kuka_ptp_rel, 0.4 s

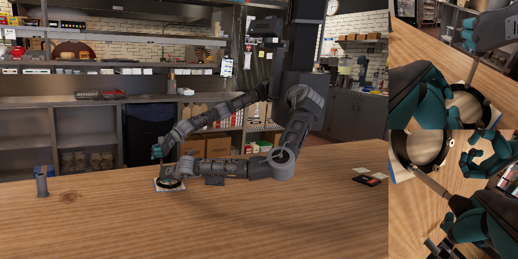R joints 61 6 -75 65 23 -30 -58, 720 112 146, 96 -3 -27, -8 92 -39, 0, tips 37 65 102, 20 36 71, 5 37 70, -9 34 66. L joints 35 43 -43 77 100 -45 -2, 601 194 58, -18 -68 -71, -97 25 0, 6, tips 18 -32 106, 18 -62 108, 6 -43 74, -10 -40 66. Torso joints 324. Base. Camera 564 1396 623, -5 -96 -27, -100 4 3

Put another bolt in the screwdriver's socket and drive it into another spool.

R: PTP_REL {A1 -0.52, A2 -0.10, A3 -0.01, A4 -0.31, A5 -0.60, A6 0.41, A7 0.22}
L: PTP_REL {A1 -0.14, A2 0.12, A3 0.00, A4 0.18, A5 0.01, A6 0.06, A7 0.05}
L: GRIP(5.8)
